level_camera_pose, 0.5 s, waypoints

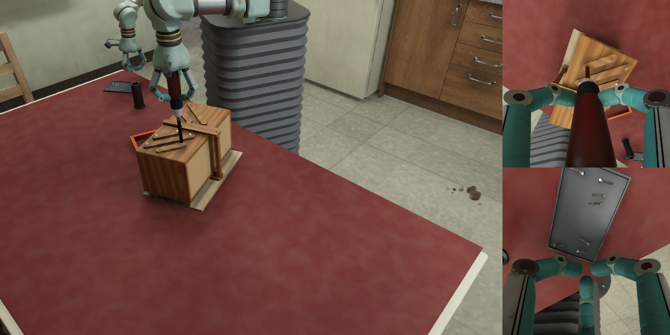R -529 762 1695, -3 99 -10, 35 10 93, 12, tips 0 -14 133, 12 7 132, -12 7 132. L -199 511 963, 0 100 -1, -85 0 -53, 26, tips 0 23 132, 18 -9 132, -18 -8 132. Base. Camera 835, 0 61 79, 100 1 0
R368690674497599490535510593012t500500500i500500500m500500500 L450628491500600499415500447026t500500500i500500500m500500500 B500500500

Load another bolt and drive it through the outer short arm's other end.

L451628491500600499415500447011t500485490i482511486m518511485
